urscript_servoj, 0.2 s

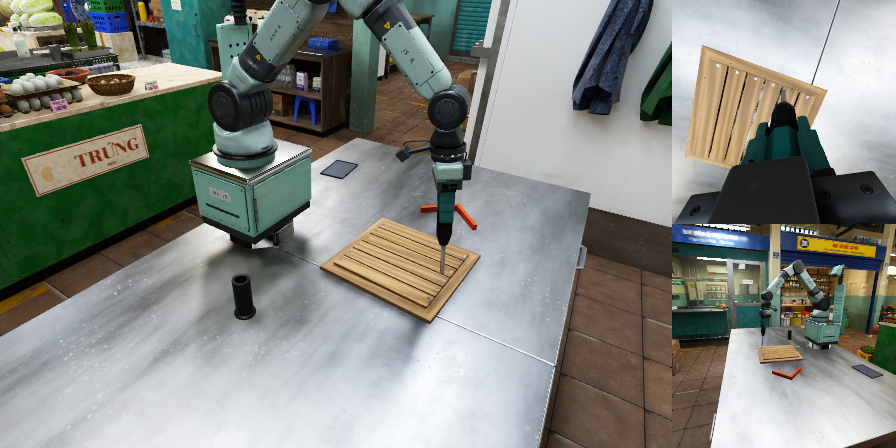R joints 0 36 8 101 -8 36 -14, 519 24 223, 13 2 -99, 43 -90 4, 32. Camera 711 -725 649, -45 72 -53, 84 54 2
servoj([-0.0011, 0.6261, 0.1378, 1.7662, -0.1316, 0.6256, -0.2406])
rq_move(168)

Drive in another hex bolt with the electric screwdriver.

servoj([0.0175, 0.6960, 0.1431, 1.6135, -0.1239, 0.7987, -0.2746])
rq_move(195)
